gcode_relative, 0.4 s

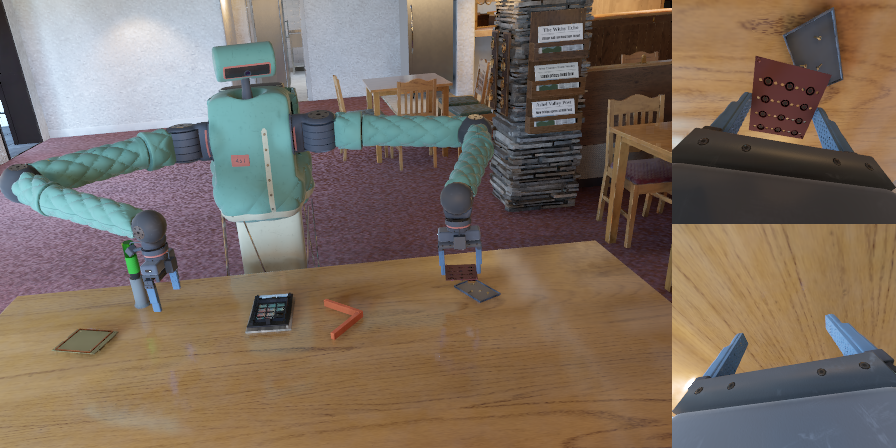R 684 -223 108, 0 3 -100, -98 21 0, 110. L 684 596 99, 8 4 -100, 22 97 5, 86. Base. Camera 2022 223 828, -92 2 -38, 6 100 -8

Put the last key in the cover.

T1 G91 G1 X15.0 Y-89.9 Z-8.4 A0.7 B-0.2 C-2.9 S109.5
T2 G91 G1 X-1.8 Y-92.8 Z6.0 A-0.4 B1.1 C1.5 S80.6
